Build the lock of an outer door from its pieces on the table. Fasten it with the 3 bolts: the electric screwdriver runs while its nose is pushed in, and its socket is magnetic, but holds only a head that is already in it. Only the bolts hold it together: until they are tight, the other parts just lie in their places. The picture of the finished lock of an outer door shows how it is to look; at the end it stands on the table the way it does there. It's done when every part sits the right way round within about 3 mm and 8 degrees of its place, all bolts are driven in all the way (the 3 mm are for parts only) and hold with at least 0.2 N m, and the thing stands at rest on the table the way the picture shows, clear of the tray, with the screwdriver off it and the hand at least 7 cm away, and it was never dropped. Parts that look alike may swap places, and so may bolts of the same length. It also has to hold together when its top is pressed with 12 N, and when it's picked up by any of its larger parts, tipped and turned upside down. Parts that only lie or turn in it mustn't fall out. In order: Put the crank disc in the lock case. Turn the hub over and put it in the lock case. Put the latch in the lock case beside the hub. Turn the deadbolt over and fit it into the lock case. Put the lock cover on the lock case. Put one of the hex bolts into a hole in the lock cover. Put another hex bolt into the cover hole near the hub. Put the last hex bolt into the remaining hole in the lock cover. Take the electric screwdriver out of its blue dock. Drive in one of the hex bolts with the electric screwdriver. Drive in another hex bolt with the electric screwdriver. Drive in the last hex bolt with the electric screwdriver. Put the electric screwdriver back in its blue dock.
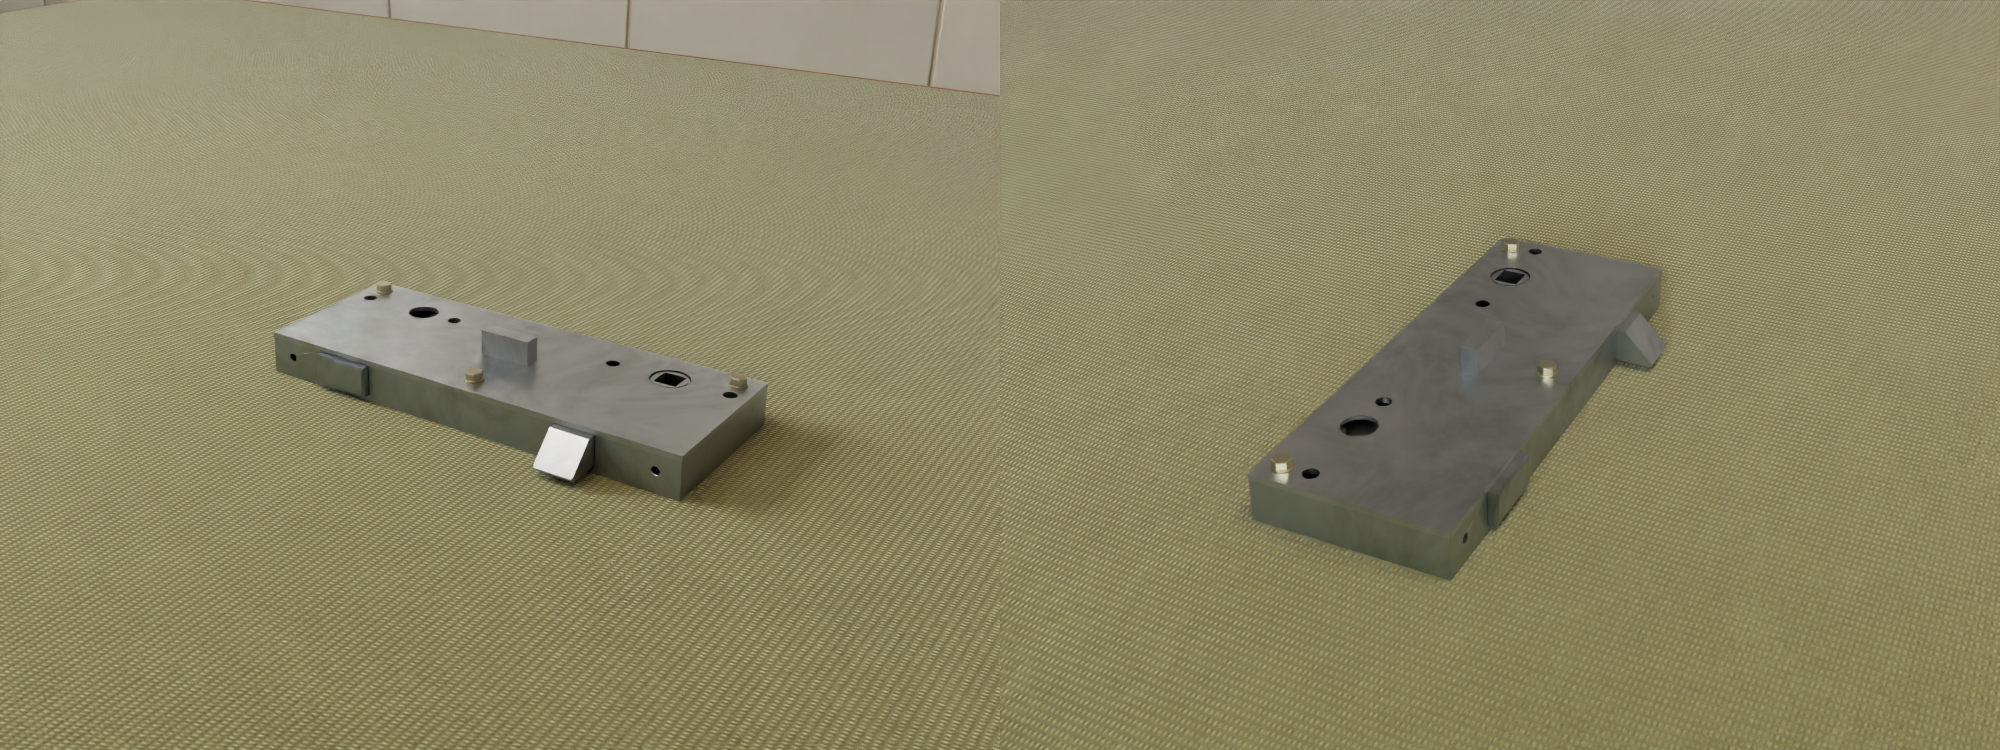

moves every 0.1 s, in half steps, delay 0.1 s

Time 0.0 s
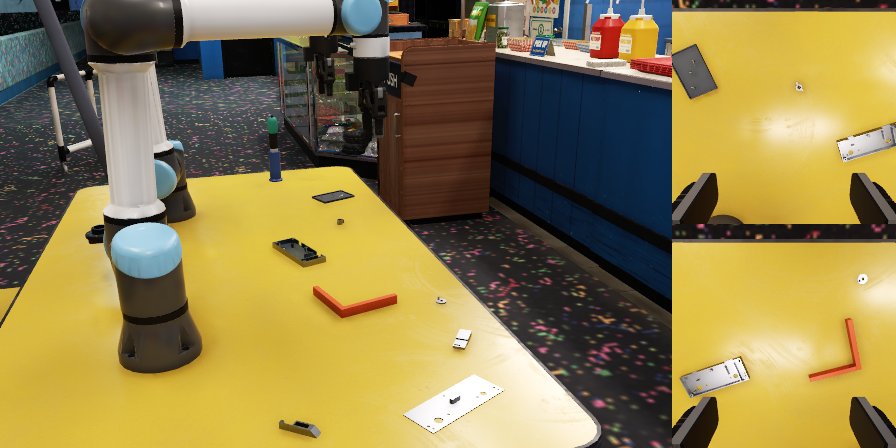C519 R517574605500600500519500402085 L492568705500600500519500402085

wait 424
R500500500500500500460
R503504497500504500460
R508512492499508498460
R515528483495514495462
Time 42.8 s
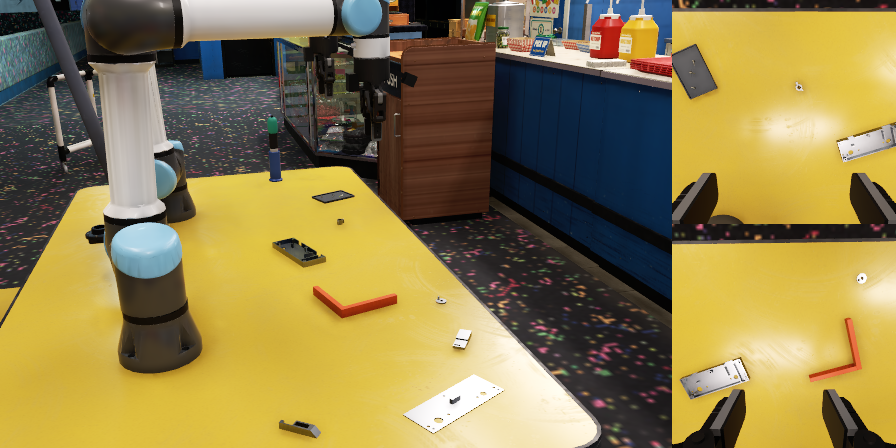C519 R518575605501600500517500401043 L492568705500600500519500402085

R521544472493524494500
R527552466494530492500
R532554463494532490500
R533554461495532488500
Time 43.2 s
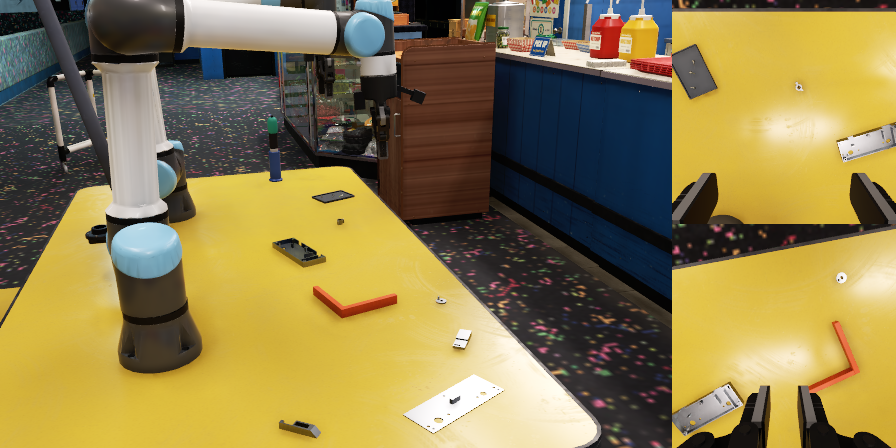C519 R523584598505600495499495400019 L492568705500600500519500402085

R533556461493534488500
R531558460493534488500
R530560464495532486500
R530566462495534486500
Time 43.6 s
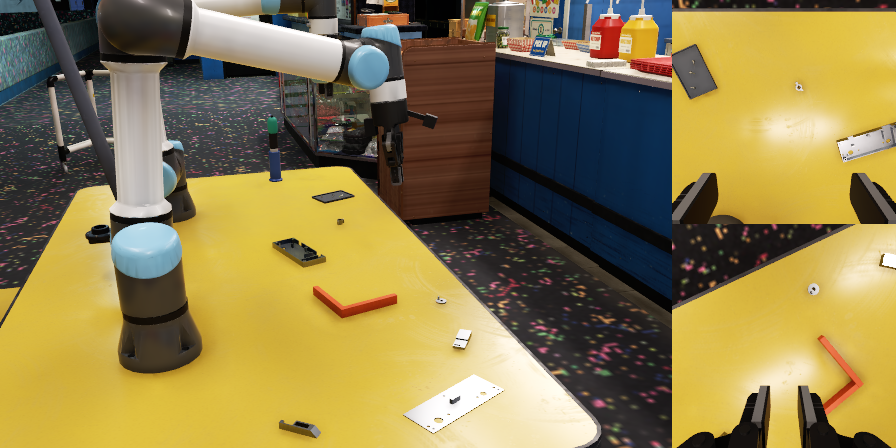C519 R530597590511599489473492404019 L492568705500600500519500402085

R531572458495534486500
R531578458496532484500
R531582460496532483500
R528582462498532483500
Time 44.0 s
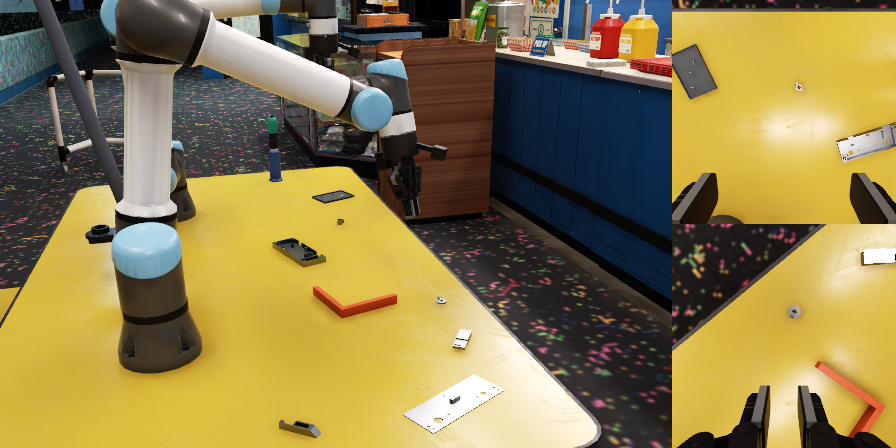C519 R536613581517597482449493414019 L492568705500600500519500402085

R526582461498532485500
R526578463498528485500
R527572468499522487500
R523564473499514489500
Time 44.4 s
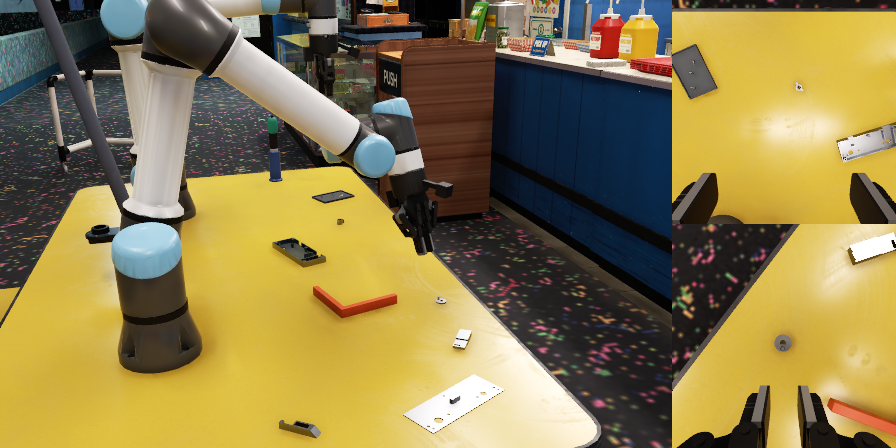C519 R542630573522595477431498428019 L492568705500600500519500402085

R519556482500506494500
R513540489
R508524494
R503512497
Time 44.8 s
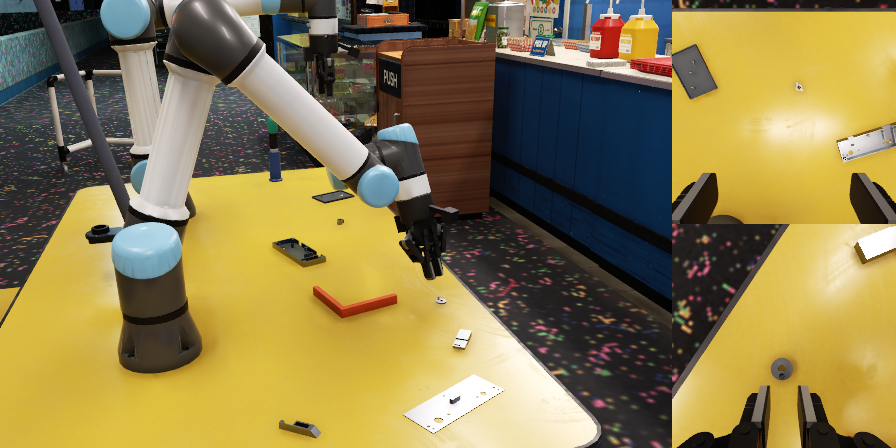C519 R546641569524594476428500431019 L492568705500600500519500402085

hold
hold
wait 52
R500502500
R502504500500502500500
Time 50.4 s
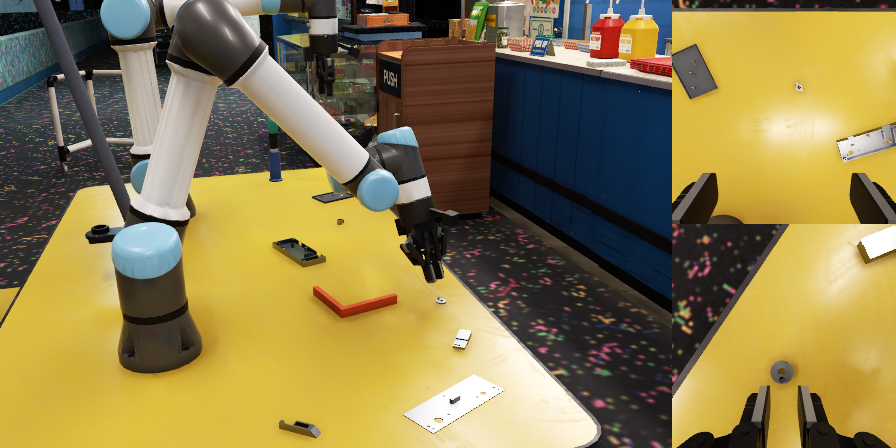C519 R546642569524594476428501431019 L492568706500600500519500402085

R504510499
R507518496500502500500
R508524494
R507524496500502500500
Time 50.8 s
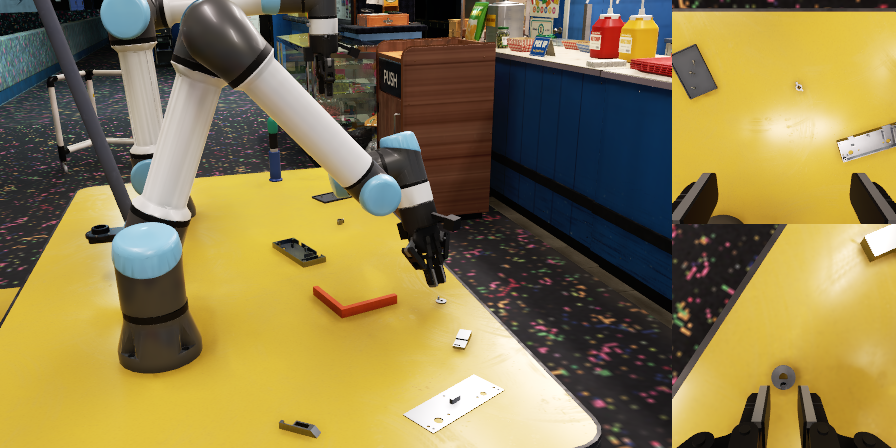C519 R547645568524594475427501432019 L492568705500600500519500402085

R505522495
R505520495
R503514497
R503510497
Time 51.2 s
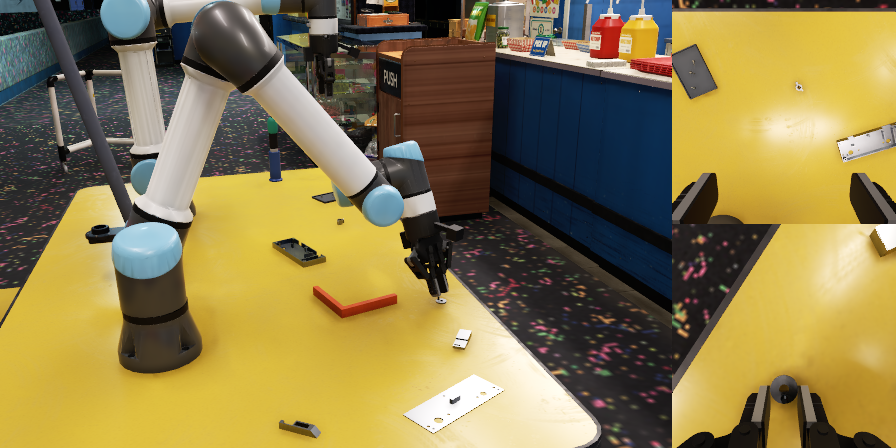C519 R548650567523594475426500432019 L492568705500600500519500402085

R502508499
R500506498
hold
R500500500
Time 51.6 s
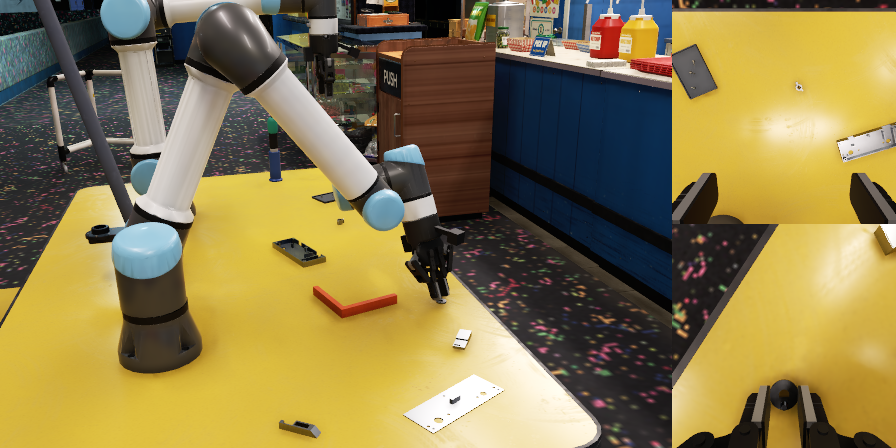C519 R549651567524594475426501432019 L492568705500600500519500402085

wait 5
R500502498
hold
R500502500500500500481
hold
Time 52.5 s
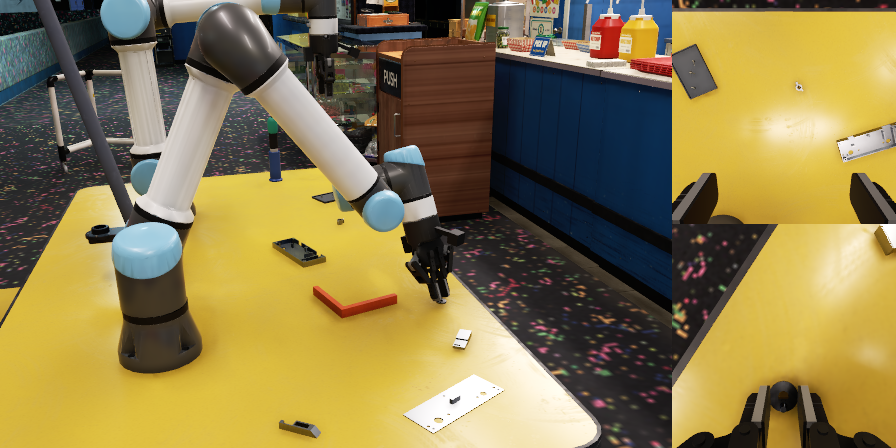C519 R549651567524594475426501432019 L492568705500600500519500402085

hold
hold
hold
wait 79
R500496500
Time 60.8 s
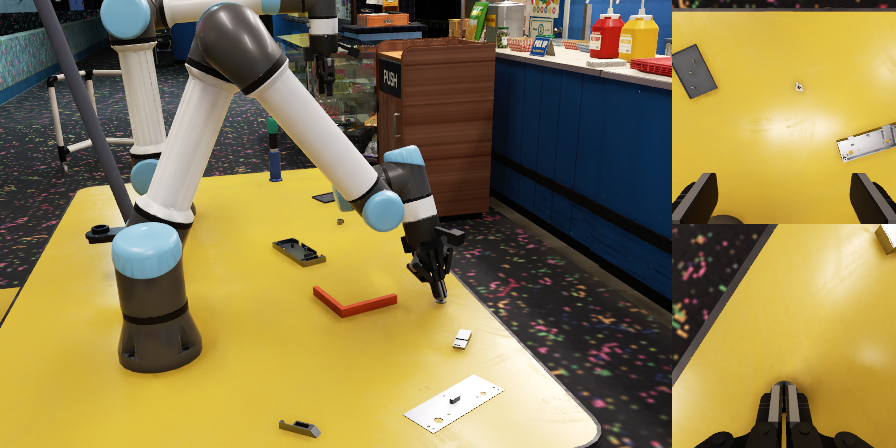C519 R549651567524594475426501432002 L492568705500600500519500402085

R497488503
R492476506
R483460510500498502500
R475450518500494502500
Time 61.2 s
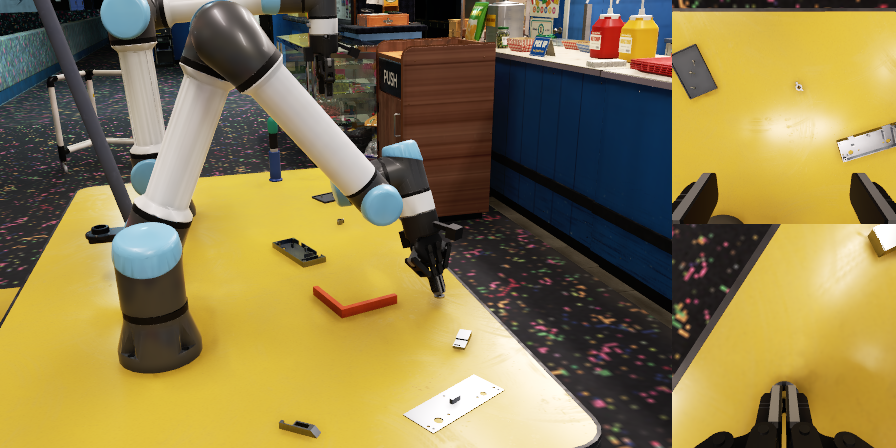C519 R547648568524594475426501432002 L493568705500600500519500402085

R463456532498484501500
R452470542497474503500
R445478546495468505500
R440480549495464505500
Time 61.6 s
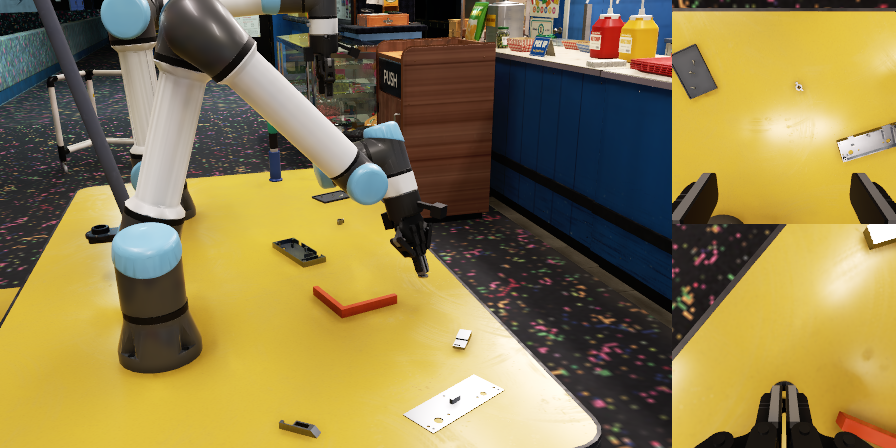C519 R539639575526594477437498422002 L493568705500600500519500402085

R438482550495462503500
R435482552497462503500
R435484554495462503500
R436486556495464503500
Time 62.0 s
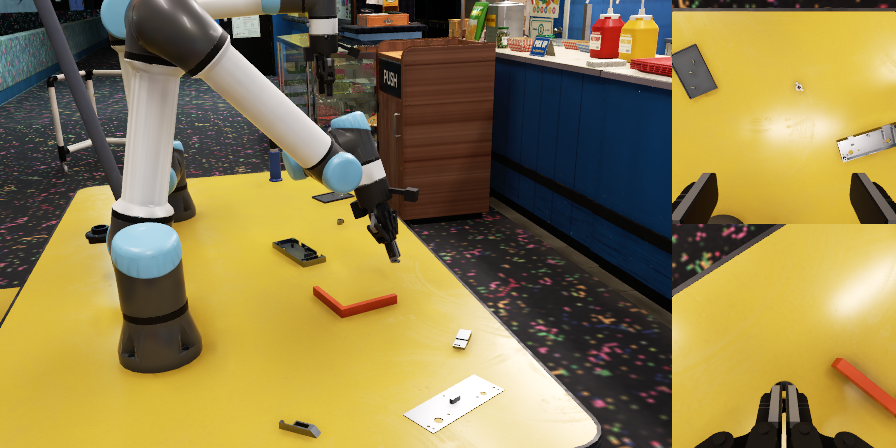C519 R525635586530593481462494408002 L492568706500600500519500402085

R437490554493464502500
R437494552493462502500
R435496552493462502500
R435498552493464502500
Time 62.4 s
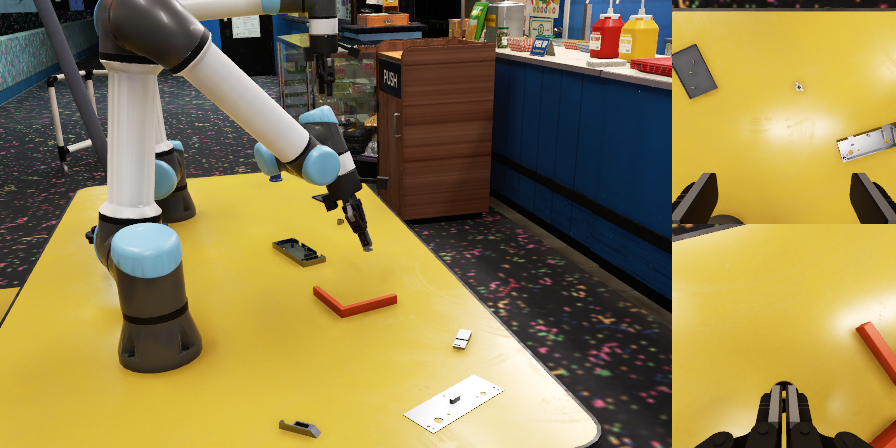C519 R510633598534593485490488401002 L492568705500600500519500402085

R435504552493464502500
R435508554494462500500
R436510556492462500500
R436510556492464500500
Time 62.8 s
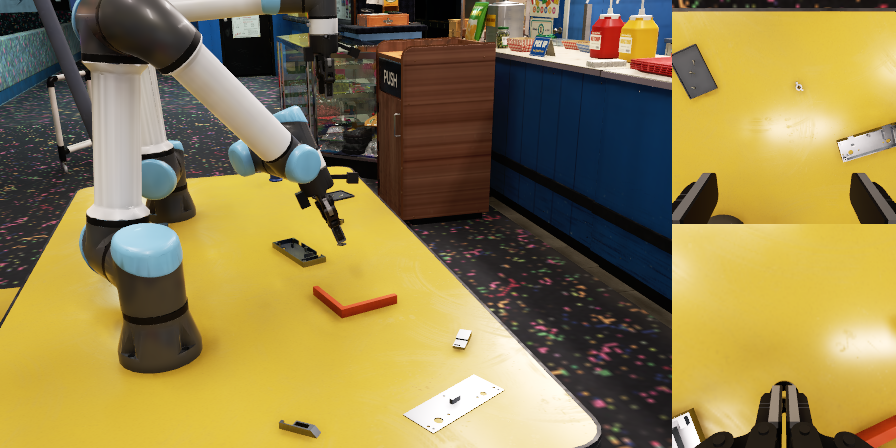C519 R496634610537592490517482403002 L492568705500600500519500402085

R437510554492464500500
R439510553492464498500
R441512553492464498500
R444516550492468498500
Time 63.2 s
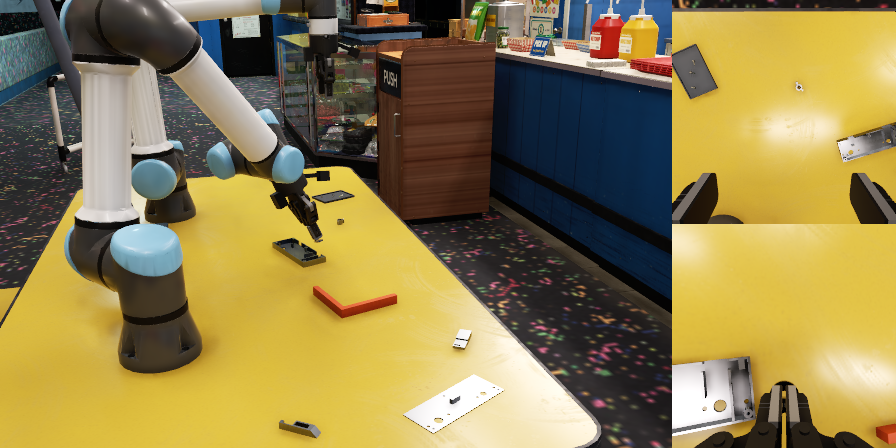C519 R482636622541591494542475413002 L492568705500600500519500402085

R455526540494478499500
R471536526498490500500
R484534515
R492524506
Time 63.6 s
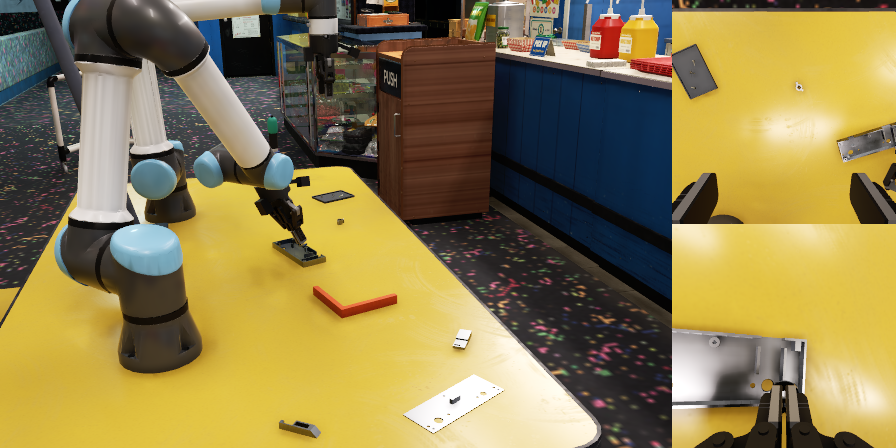C519 R474642630543590496553471421002 L493568705500600500519500402085

R497512503
hold
R500500500
hold
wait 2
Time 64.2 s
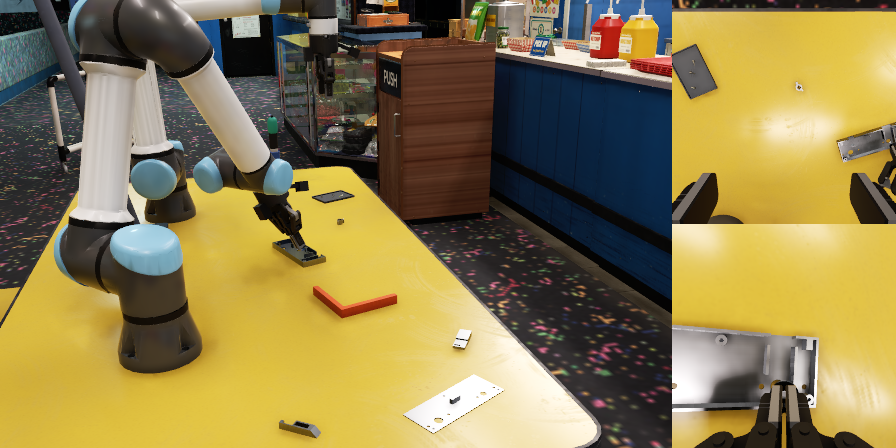C519 R473644630542590496553472420002 L492568705500600500519500402085

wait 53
R500502500
R500506500500498502500
R500512500497498503500
R502518500497500505500
R502520499497500503500
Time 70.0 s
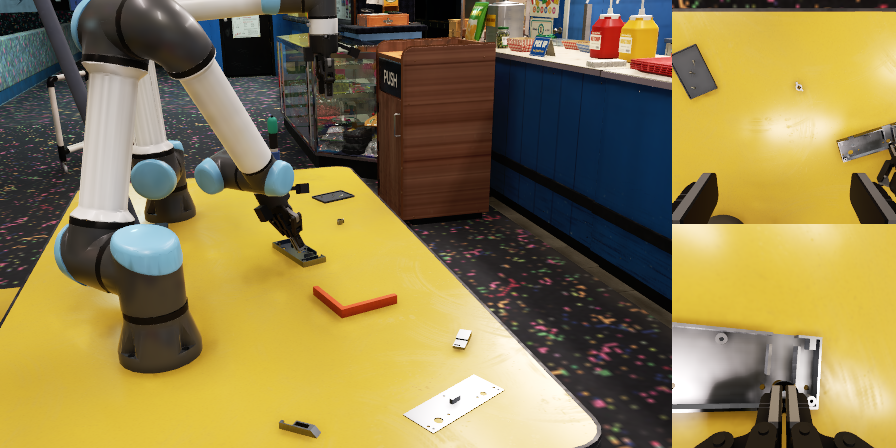C519 R473646630541591495555471421002 L492568705500600500519500402085

R502518499497498503500
R500514500
R500510500
R500508500
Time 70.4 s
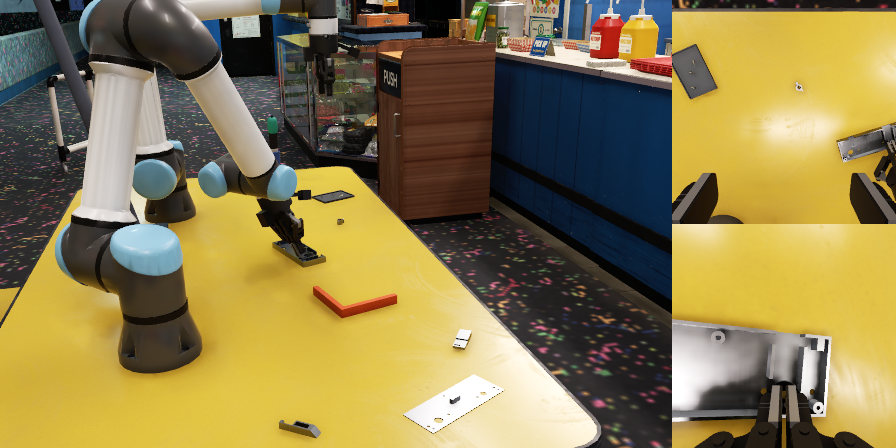C519 R473650630539592494556471422002 L492568705500600500519500402085

hold
R500502498
hold
hold
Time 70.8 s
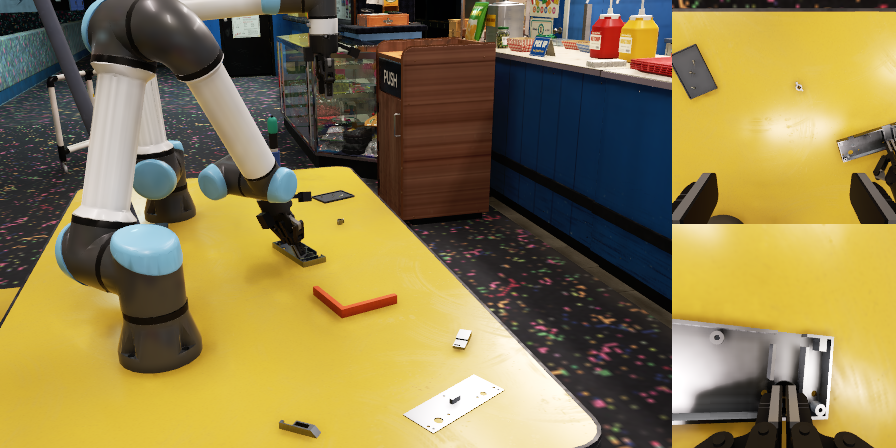C519 R474651630539592494556471422002 L492568705500600500519500402085

hold
hold
R500500500500500500514
R500500500500500500507
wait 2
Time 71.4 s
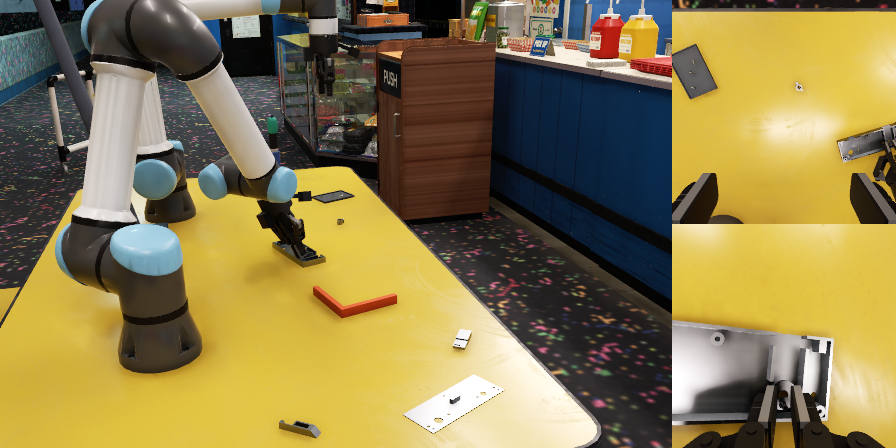C519 R473651630539592494556472422012 L492568705500600500519500402085

hold
R500498500
R500494500
R496482501
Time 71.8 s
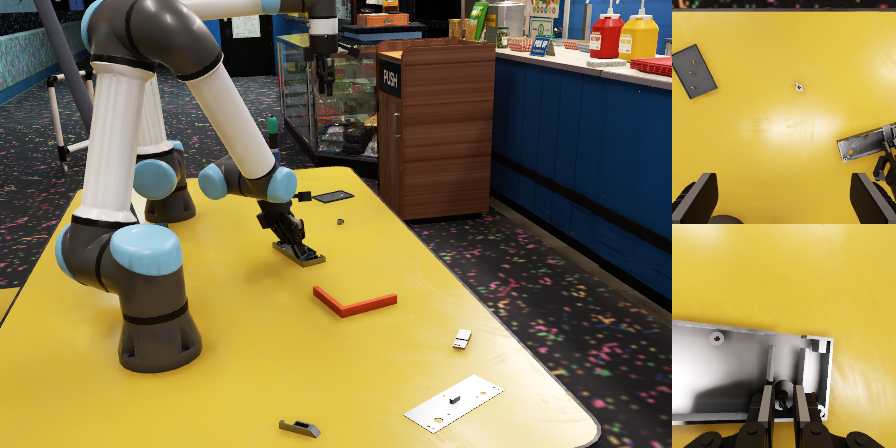C519 R473650630539592494556471422013 L492568705500600500519500402085

R489470501
R489468503
R489474501
R494484500
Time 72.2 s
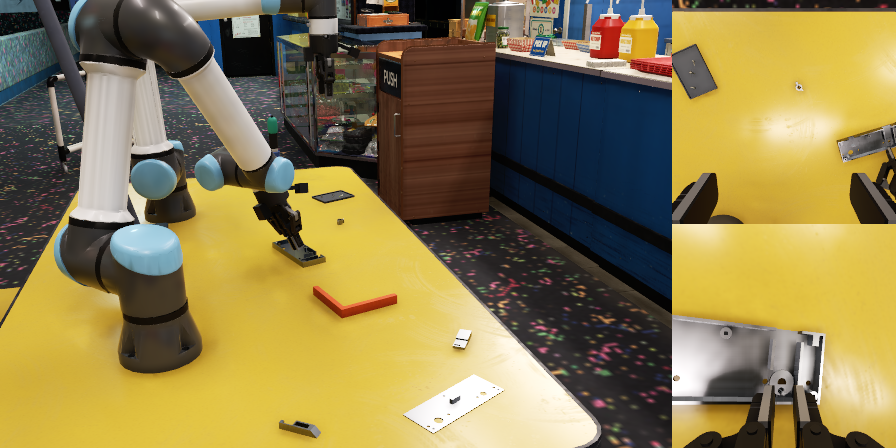C519 R472645630539592494556471422013 L493568706500600500519500402085

hold
R500500500
hold
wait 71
L500500500500500500460
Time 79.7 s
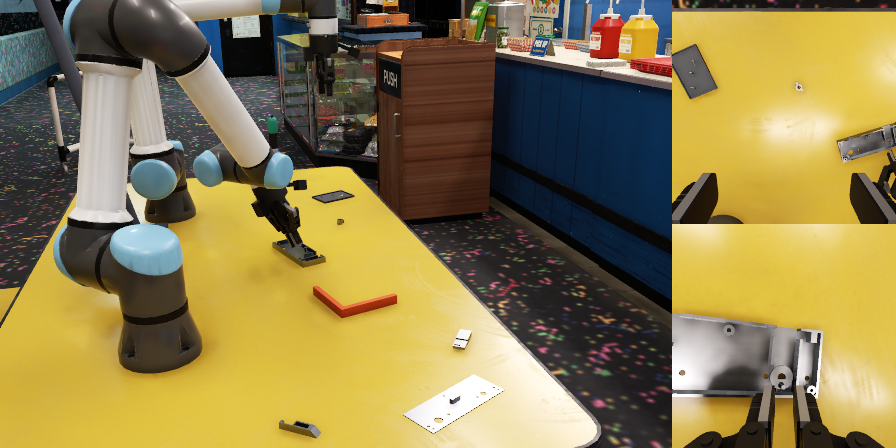C519 R471643630539592494556471422013 L492568705500600500519500402085

R500490498 L500508498502498499460
R501474494 L501520496505494495460
R509456482 L500540494508488492486
R517442467 L498560493514482487500
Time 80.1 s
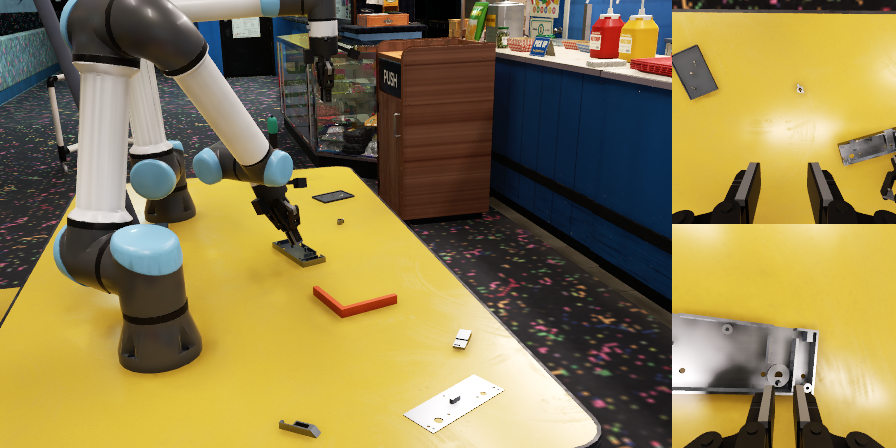C519 R471641630539592494556471422013 L493570705502600502521502402037

R524436453 L498574491517478484500
R535434443 L501580488519476480500
R541442434 L503584486520474478500
R542452430 L505586487519474476500
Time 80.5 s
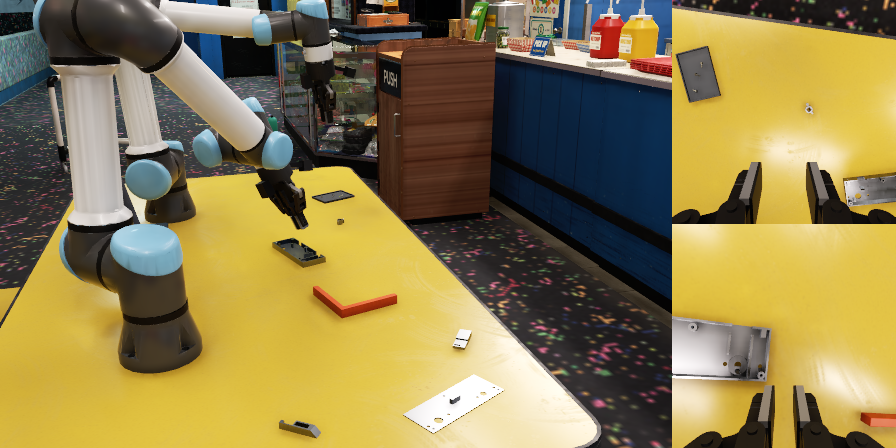C519 R477627620539592495556472422013 L493585703511598514537509408031

R536466441 L505586487517476475500
R525478459 L501584486515478475500
R514488477 L500586485515478475500
L499588487515478473500
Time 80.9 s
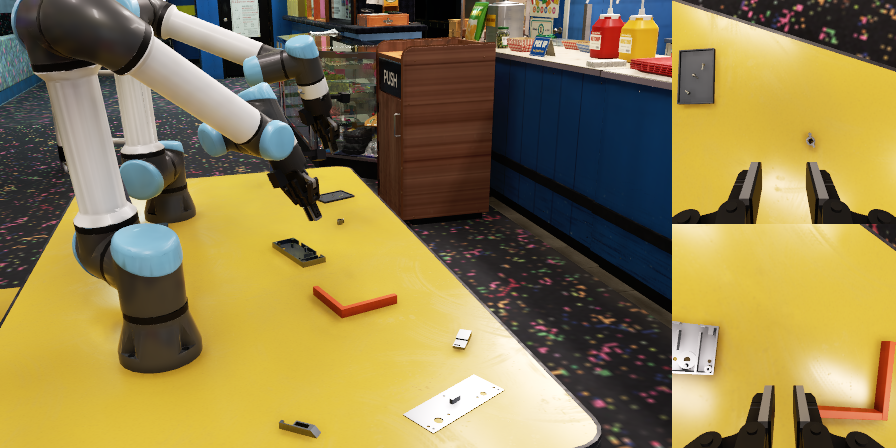C519 R484619608539592495556472422013 L494603700523593529555512418031

L499590489513478472500
L499592487513478472500
L501590488513480472500
L503586488511482472500
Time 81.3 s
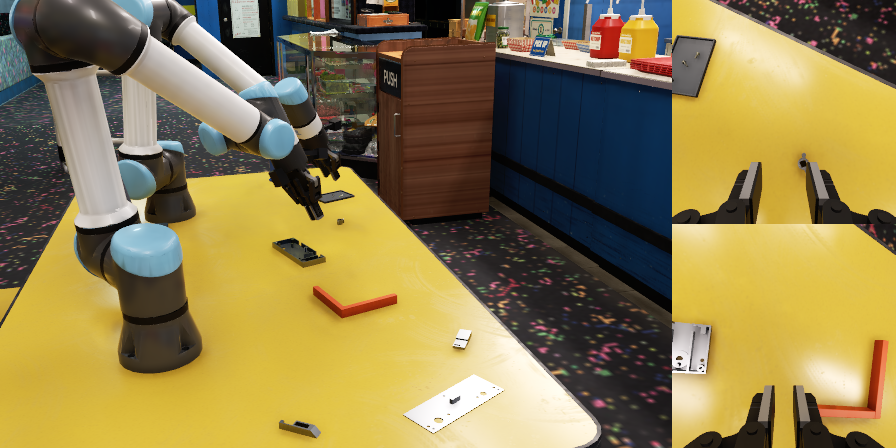C519 R485619607539592494556471422013 L494623698534584543570508429031

L503578486508486477500
L502568484505492487500
L501552486
L501534488500500498500
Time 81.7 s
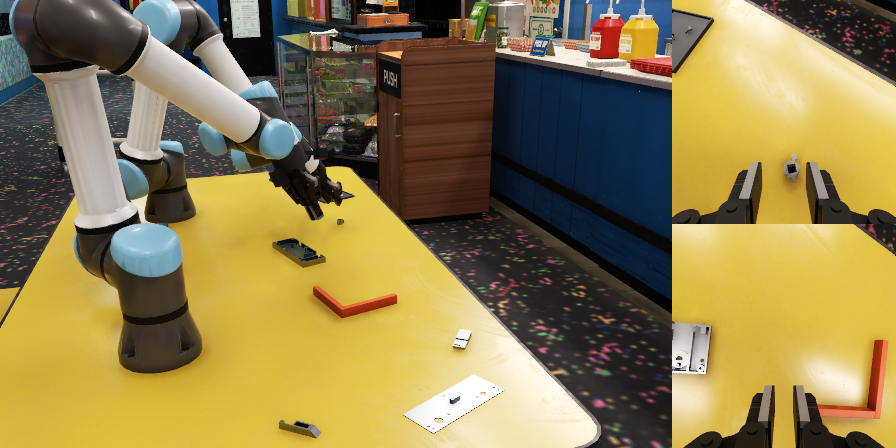C519 R485619607539592494556471422013 L495640695541575552578500438031

L502518492
L500506498
hold
hold
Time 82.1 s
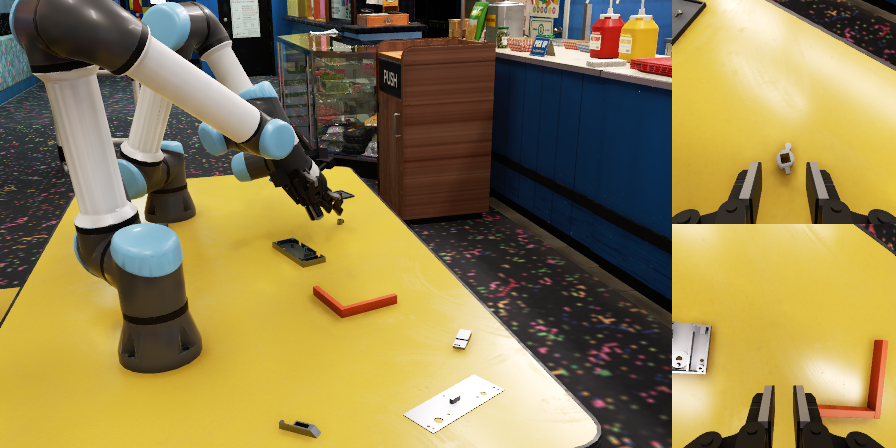C519 R485619607539592494556471422013 L495644693542574553578500438031

hold
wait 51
L502504500
L503506503
L506512508
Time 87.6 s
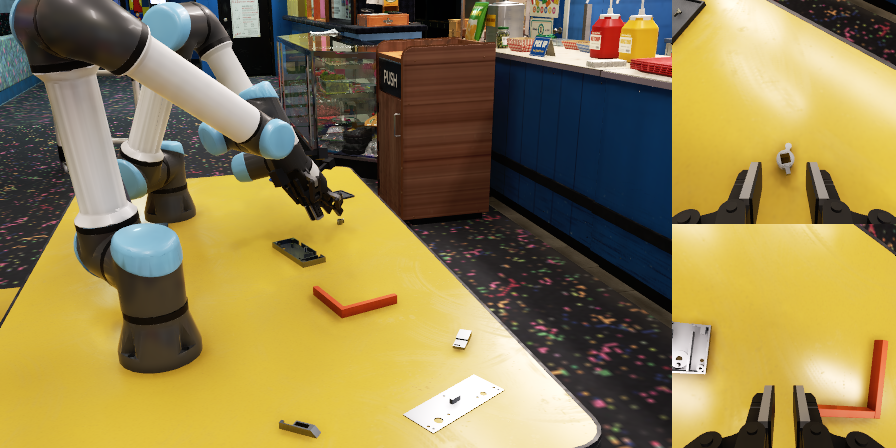C519 R485619607539592494556471422013 L495645693542574552578500438031

L510518511
L512520511
L512518511
L510516509
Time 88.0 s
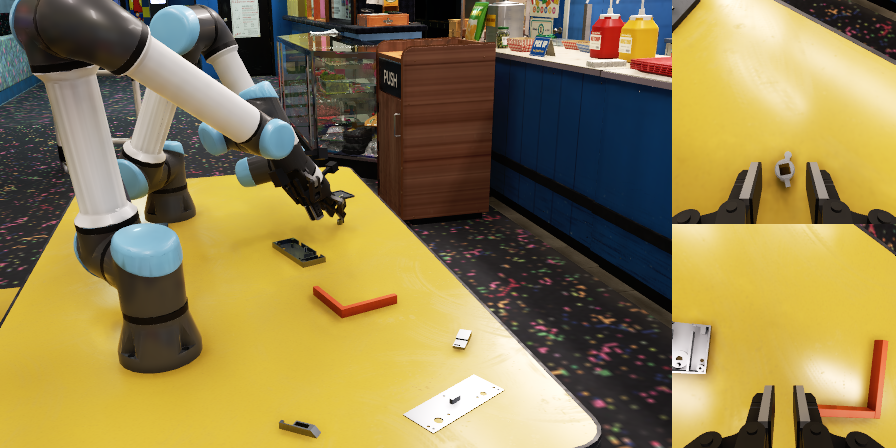C519 R485619607539592494556471422013 L497648695541574552578500438031

L506514508
L504510507
L502508507
L503506503
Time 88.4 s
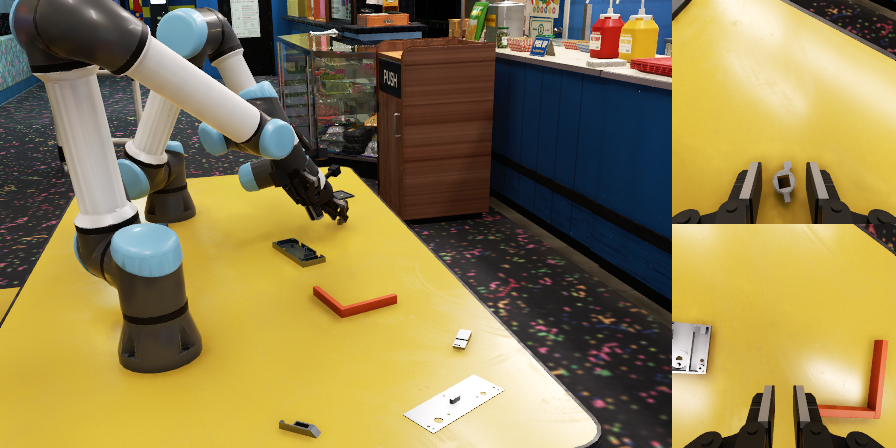C519 R485619607539592494556471422013 L499651697541574553578500438031

hold
hold
L500500500500500498469
hold
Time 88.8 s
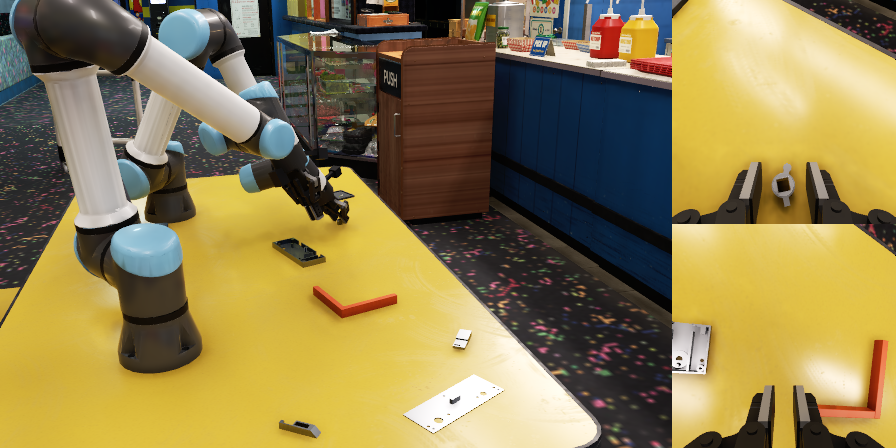C519 R485619607539592494556471422013 L499652697542574553578500438030

hold
hold
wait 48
L500494500
L502484499
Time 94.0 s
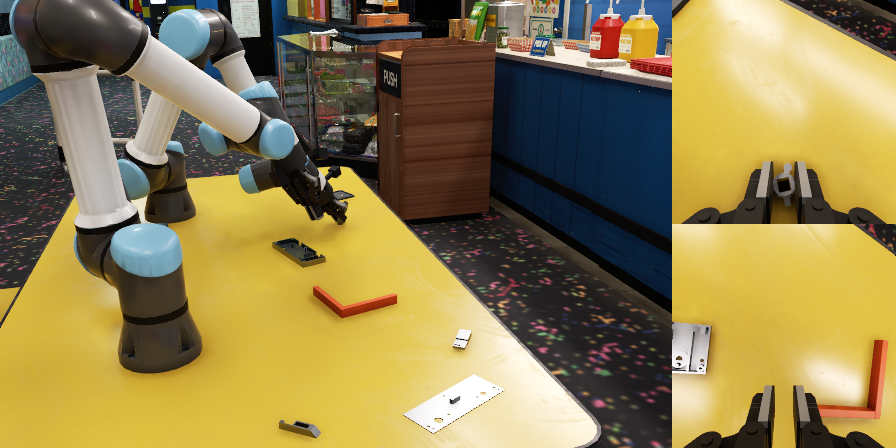C519 R485619607539592494556471422013 L499652697542574553578500438014

L505466497
L507448496498500501500
L510442492491500502500
R500500500500500500530 L511446490485498502500
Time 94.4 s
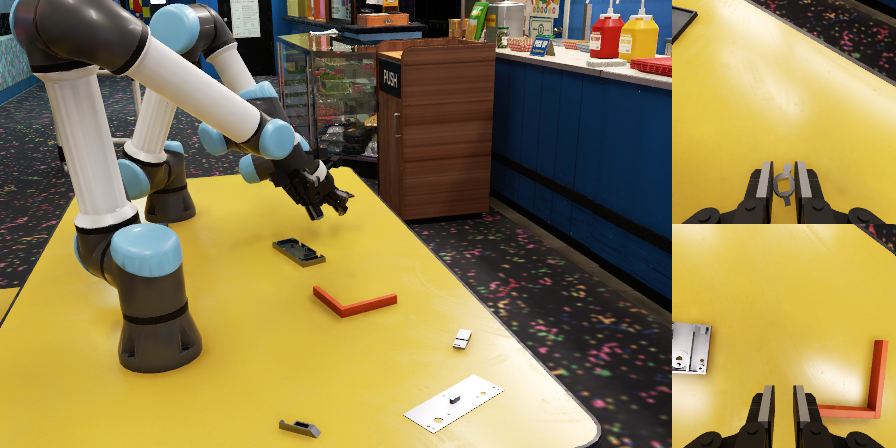C519 R485619607539592494556471422013 L500643697542575552578499438014

R501498504504502501500 L508458492476498504500
R504494509508504500500 L506470493469498507500
R508486518516510500500 L506476493465498508500
R509480529525514500500 L504476493463496509500
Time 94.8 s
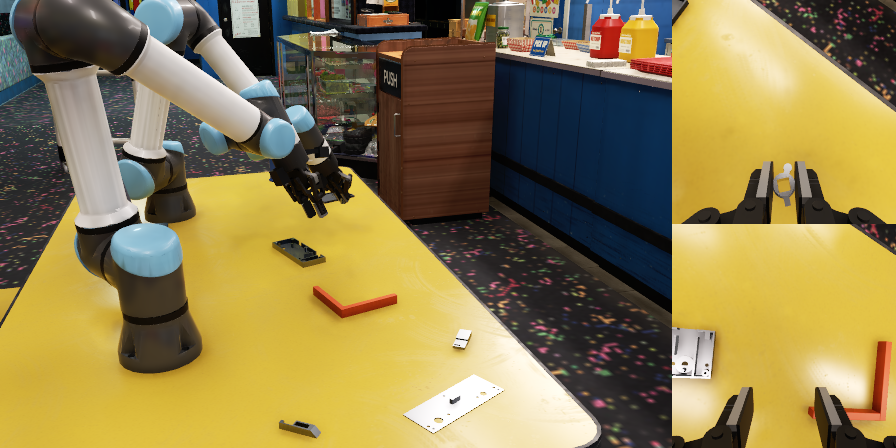C519 R485618608539592497554475420043 L502635695539584538579490440014

R512476534529516501500 L503476495461496509500
R515476537531518502500 L505474495463496509500
R515474537532518502500 L505476495462496511500
R513474536534516504500 L503478495464496513500
